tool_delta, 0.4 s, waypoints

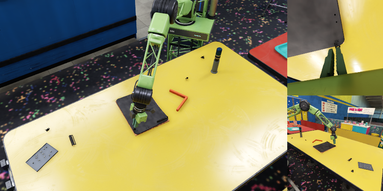R -84 1163 833, -21 97 -11, 45 0 -89, 8. Base. Camera 1971, -2 73 68, 100 3 0

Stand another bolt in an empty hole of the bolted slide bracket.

R488501448500500500501
